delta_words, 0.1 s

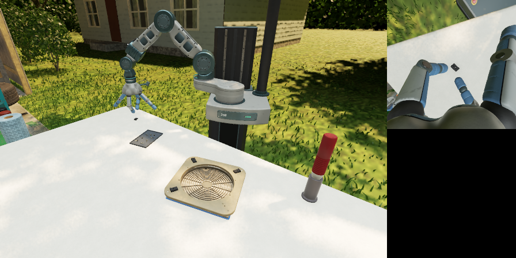R -346 460 1131, 1 100 0, -20 0 -98, 30, tips 0 -25 157, 124 0 138, 0 24 157, -124 0 138. Base. Camera 523, 0 47 88, 100 0 0

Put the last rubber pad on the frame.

R left 1 down 4 away 3 tipaway 0 open 1t500500500i500500500m500501500r499500500 B500500500
